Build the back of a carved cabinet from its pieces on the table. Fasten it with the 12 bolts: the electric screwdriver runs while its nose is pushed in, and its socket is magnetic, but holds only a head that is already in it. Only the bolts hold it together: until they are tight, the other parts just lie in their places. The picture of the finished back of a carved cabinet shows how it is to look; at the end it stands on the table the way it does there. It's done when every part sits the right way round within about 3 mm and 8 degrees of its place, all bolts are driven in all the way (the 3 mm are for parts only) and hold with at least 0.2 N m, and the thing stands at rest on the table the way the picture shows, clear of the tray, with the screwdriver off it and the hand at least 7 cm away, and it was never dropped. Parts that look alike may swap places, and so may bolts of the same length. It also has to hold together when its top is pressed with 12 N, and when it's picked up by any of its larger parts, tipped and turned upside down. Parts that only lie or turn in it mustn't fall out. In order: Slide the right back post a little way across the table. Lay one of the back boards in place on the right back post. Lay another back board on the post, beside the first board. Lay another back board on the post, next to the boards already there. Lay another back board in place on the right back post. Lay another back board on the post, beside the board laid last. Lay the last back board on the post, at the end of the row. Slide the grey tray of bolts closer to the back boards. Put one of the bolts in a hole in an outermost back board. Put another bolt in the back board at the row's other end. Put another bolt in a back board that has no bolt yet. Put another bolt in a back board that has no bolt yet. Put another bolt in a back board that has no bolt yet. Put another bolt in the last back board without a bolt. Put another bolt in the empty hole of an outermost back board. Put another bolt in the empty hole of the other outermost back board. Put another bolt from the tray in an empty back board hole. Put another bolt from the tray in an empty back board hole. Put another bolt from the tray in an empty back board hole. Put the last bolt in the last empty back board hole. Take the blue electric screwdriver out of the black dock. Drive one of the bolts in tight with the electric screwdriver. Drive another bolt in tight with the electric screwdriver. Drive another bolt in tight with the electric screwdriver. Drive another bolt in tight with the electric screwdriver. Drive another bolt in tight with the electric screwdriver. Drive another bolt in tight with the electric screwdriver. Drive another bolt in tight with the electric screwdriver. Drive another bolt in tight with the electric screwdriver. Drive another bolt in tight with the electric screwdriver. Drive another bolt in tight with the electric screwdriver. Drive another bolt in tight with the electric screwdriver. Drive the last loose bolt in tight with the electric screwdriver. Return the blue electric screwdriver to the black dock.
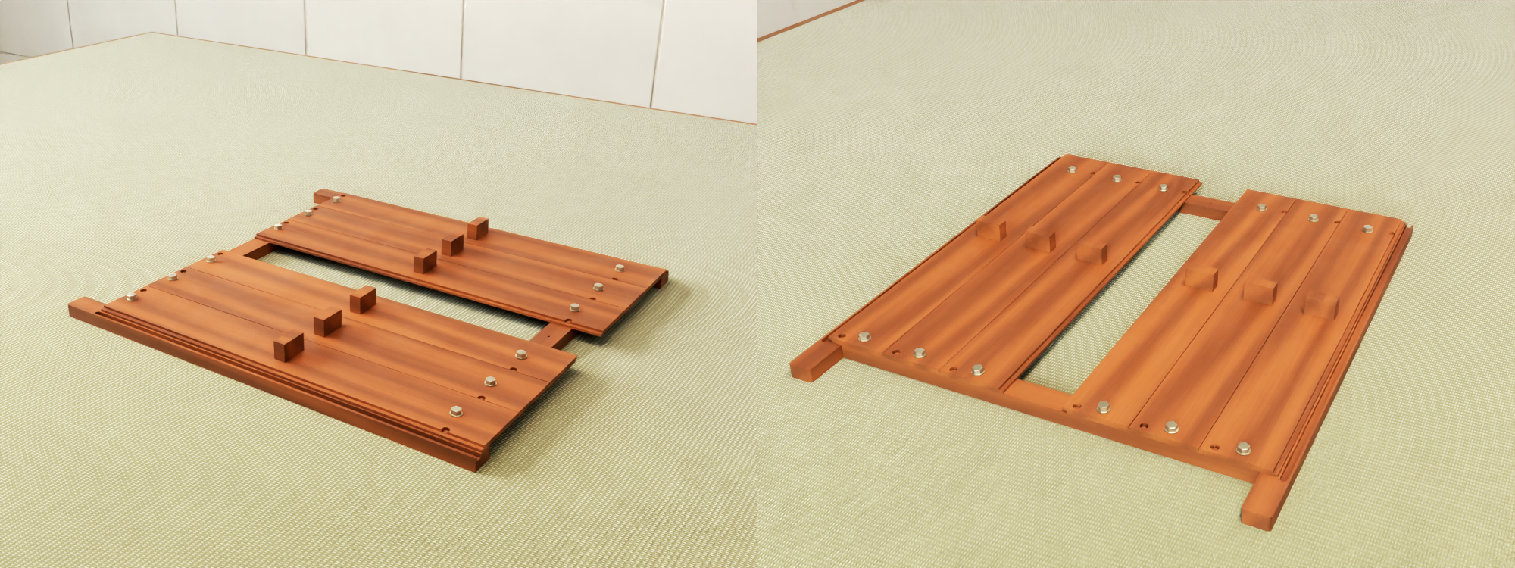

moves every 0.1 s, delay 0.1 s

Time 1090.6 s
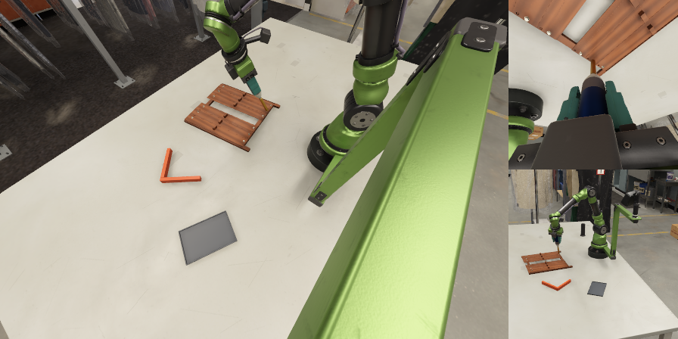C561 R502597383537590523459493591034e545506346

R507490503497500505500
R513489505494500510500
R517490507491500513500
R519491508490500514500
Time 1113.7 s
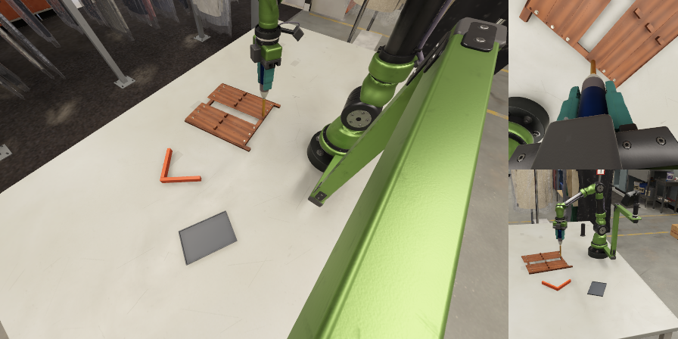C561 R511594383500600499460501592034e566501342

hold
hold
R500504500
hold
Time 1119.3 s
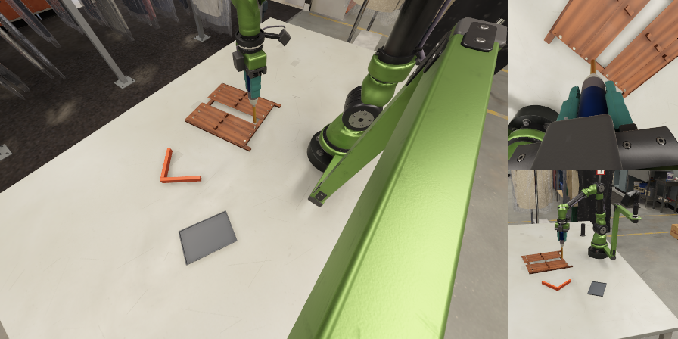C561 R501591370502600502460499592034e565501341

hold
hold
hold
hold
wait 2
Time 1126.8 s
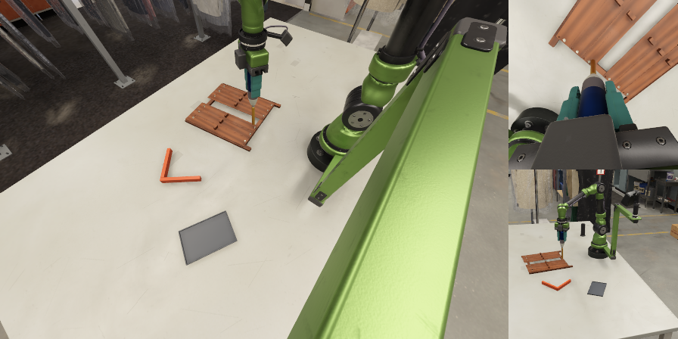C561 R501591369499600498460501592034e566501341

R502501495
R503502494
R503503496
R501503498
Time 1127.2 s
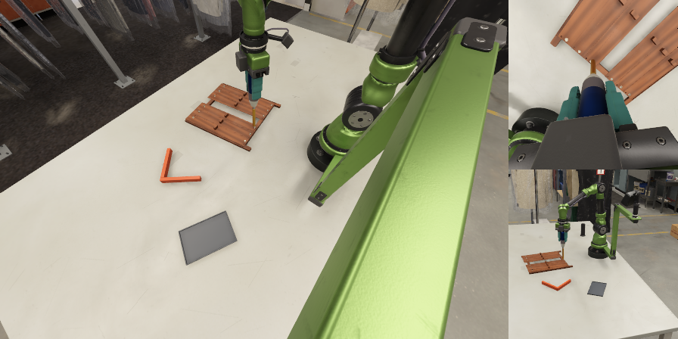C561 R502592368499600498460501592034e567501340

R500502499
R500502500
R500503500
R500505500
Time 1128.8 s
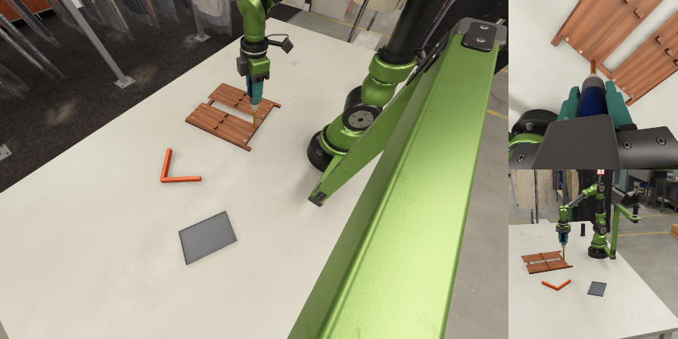C561 R502594367500600498460502592034e566501340

hold
R500504500
hold
hold
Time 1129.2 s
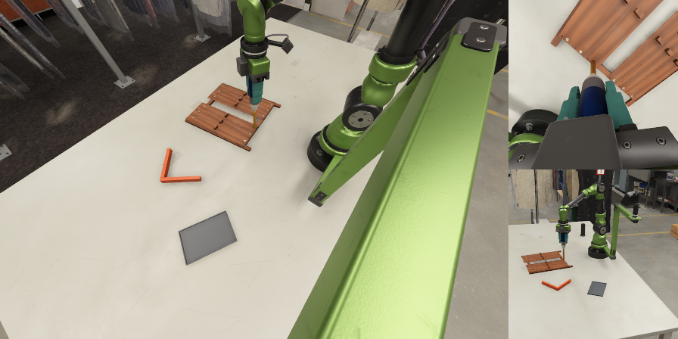C561 R502594367500600498460502592034e566501340

hold
hold
R500504500
hold
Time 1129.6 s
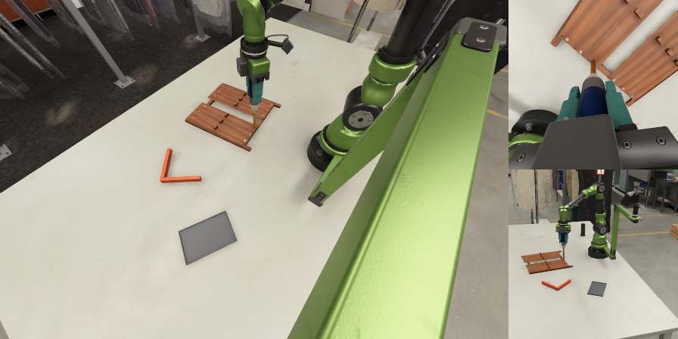C561 R502595367500600498460502592034e566501340

hold
R500504500
hold
hold
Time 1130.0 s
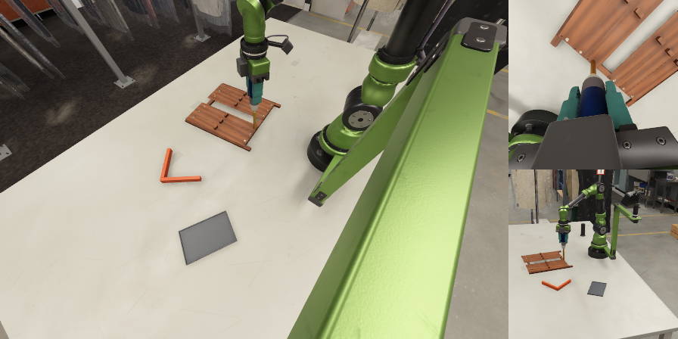C561 R502595367500600498460502592034e565501341

R500504500
hold
hold
hold
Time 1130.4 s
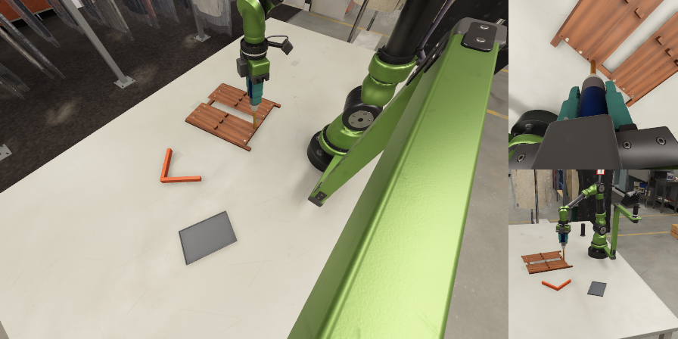C561 R502595367500600498460502592034e565501341

hold
hold
hold
hold
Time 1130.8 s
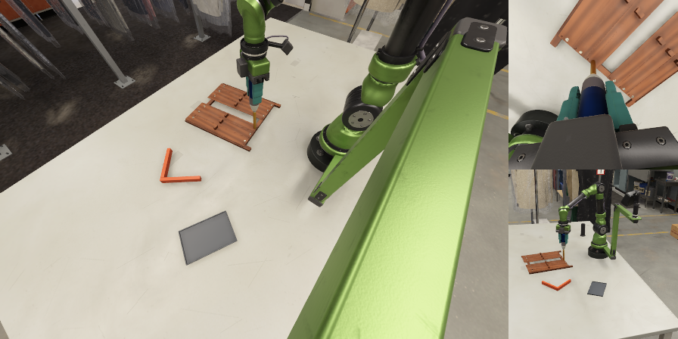C561 R502595367500600498460502592034e565501341

hold
hold
hold
hold
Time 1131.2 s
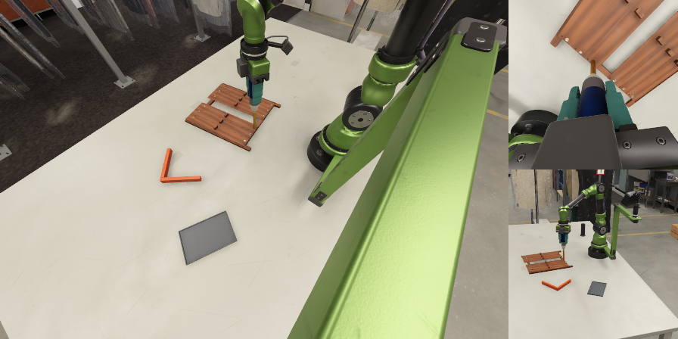C561 R502595367500600498460502592034e565501341

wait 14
R500502500
R499500499501500500500
R496499496504500497500
R491500492507500493500
R488502488510500490500
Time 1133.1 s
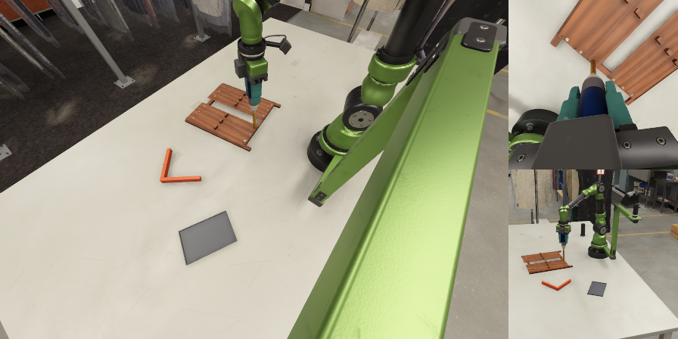C561 R501594366503600502460499592034e565501340

R486503486512500488500
R485504485513500488500
R485506485513500488500
R486505486511500490500
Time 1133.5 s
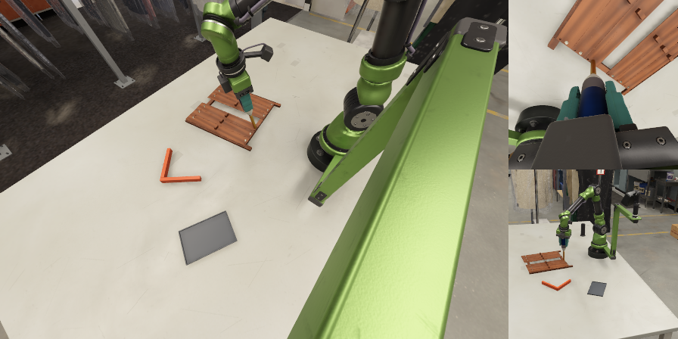C561 R495596360521596520459490591034e553503341

R489503488509500492500
R493498493505500495500
R497493498501500499500
R502490502496500504500
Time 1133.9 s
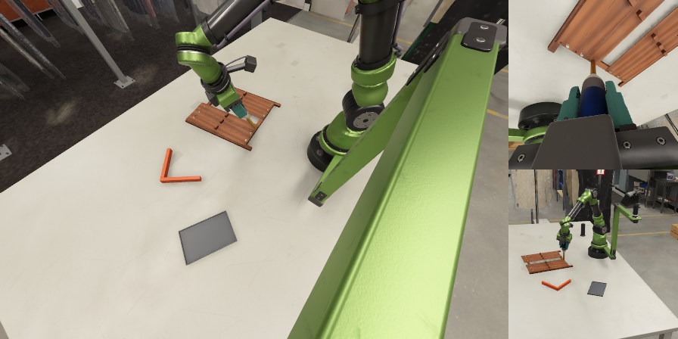C561 R491596356531590531458484589034e542507340

R505489505492500508500
R507490506489500511500
R507491507487500512500
R507493508487500512500
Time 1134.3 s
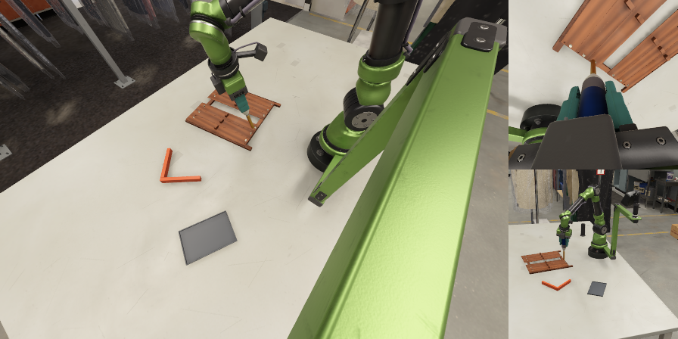C561 R493592358519597518459491591034e551504341

R507495508487500512500
R507497506489500511500
R505498505492500508500
R503498503496500504500
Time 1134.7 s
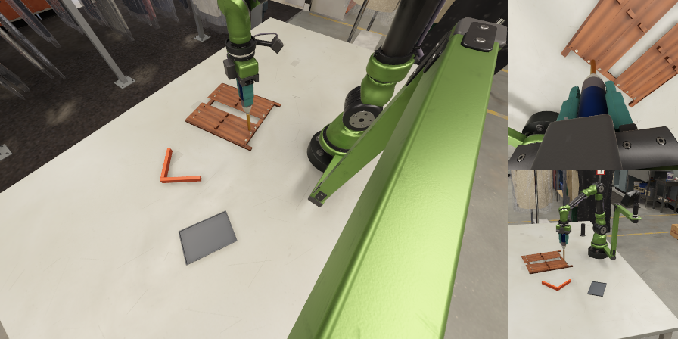C561 R496591361502600501460500592034e562501341

hold
hold
hold
hold
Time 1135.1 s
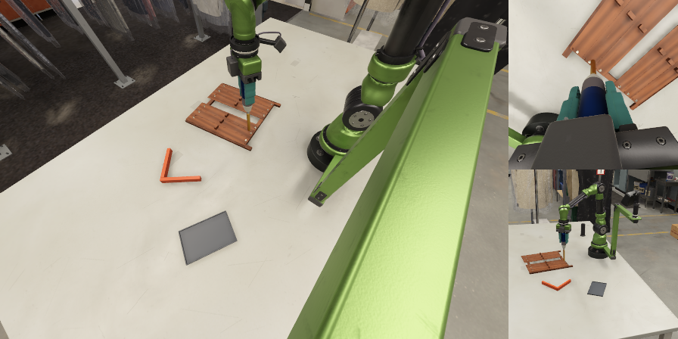C561 R497591361500600498460501592034e564501340

hold
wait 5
R500499500500500501500
hold
hold
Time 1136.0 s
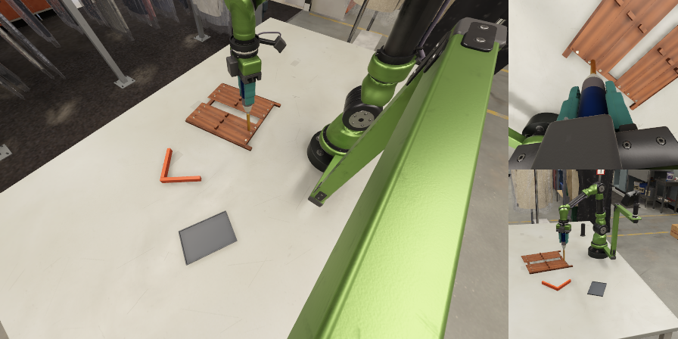C561 R497591361499600498460501592034e564501340

hold
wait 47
R502500498
R503501497
R504502495
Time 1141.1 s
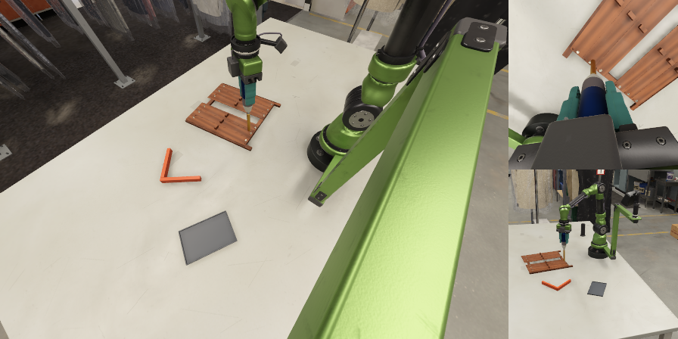C561 R497591361499600498460501592034e565501340

R504503495
R503503497
R501503499
R501502500
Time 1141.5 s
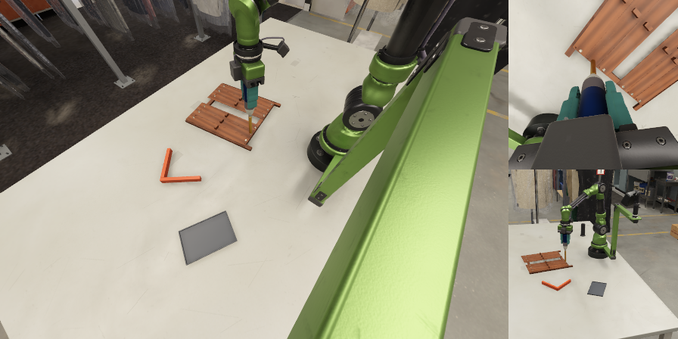C561 R498593359499600499460501592034e566501340

R501503500
R500504501
R500505501
R500505501
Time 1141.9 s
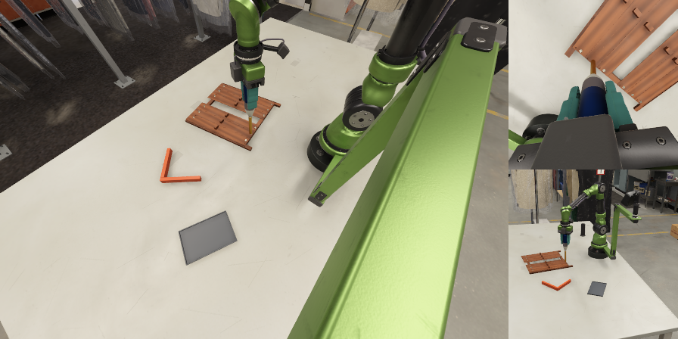C561 R498593359499600498460501592034e566501340

hold
R501504500
hold
hold
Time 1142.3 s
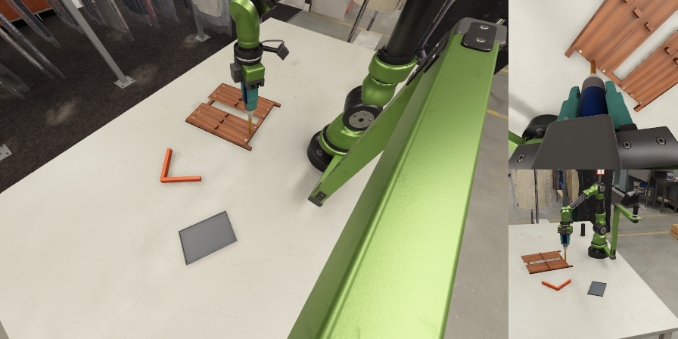C561 R498594360499600498460501592034e565501340

hold
R500504500
hold
hold
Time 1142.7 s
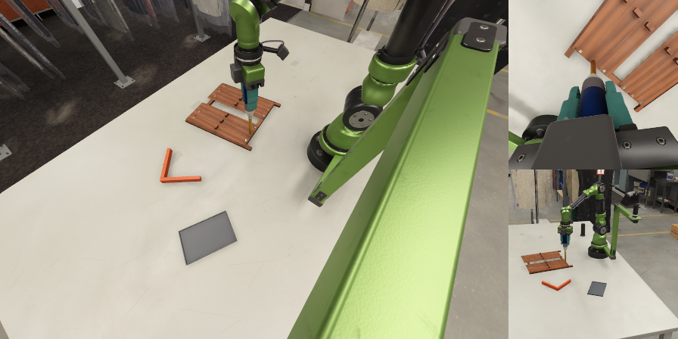C561 R498594359499600498460501592034e565501340

hold
hold
hold
R500504500
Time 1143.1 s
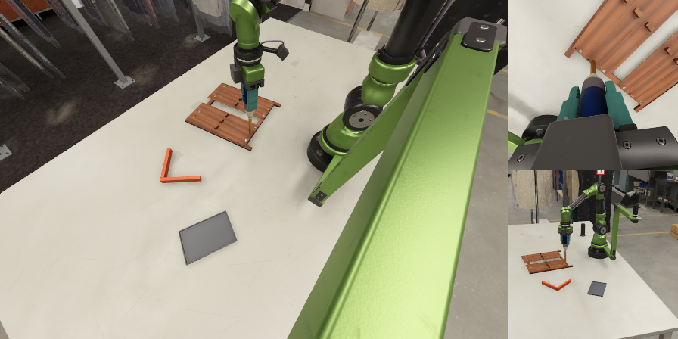C561 R498594359499600498460501592034e565501340

hold
hold
R501504500
hold
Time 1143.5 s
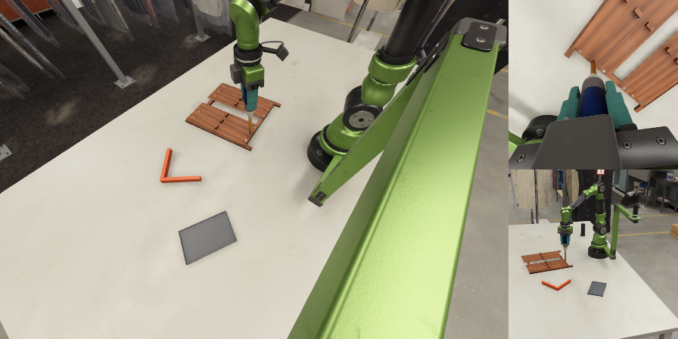C561 R498594359499600498460501592034e565501340

hold
hold
R500504500
hold
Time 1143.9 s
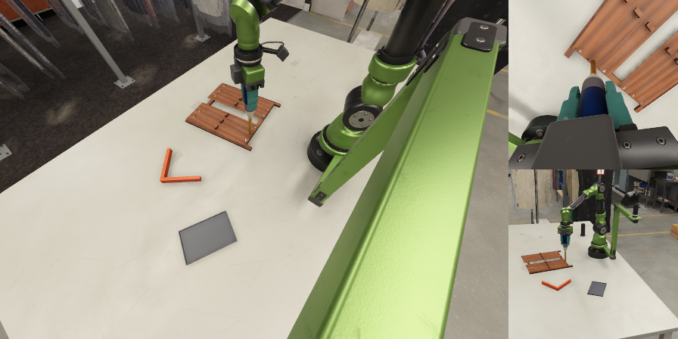C561 R498595359499600498460501592034e565501340

R500504500
hold
R501504500
hold
